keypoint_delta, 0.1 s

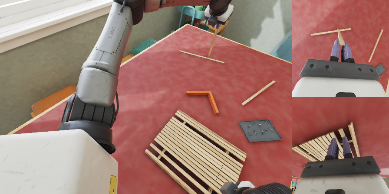R 242 488 -33, 1 100 -1, -79 0 -61, 16. L 344 281 643, 46 76 46, 71 -1 -70, 11. Base. Head 85 54. Camera 553, 0 81 59, 100 0 0

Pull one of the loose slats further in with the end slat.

R500500500500500500500500500 L479501483492500506507500492 B500500500 E499500
